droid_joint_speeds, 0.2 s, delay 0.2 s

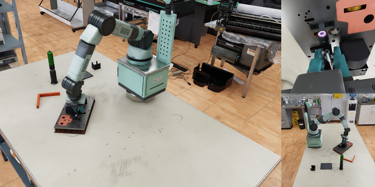R joints -14 57 -10 98 -9 43 -31, 439 -31 67, -25 -27 -93, 72 -69 1, 23. Camera 1001 1020 933, -59 -60 -54, -74 68 5

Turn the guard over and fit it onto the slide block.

[0.00, -0.18, 0.00, -0.01, -0.01, 0.19, -0.03, 0.71]
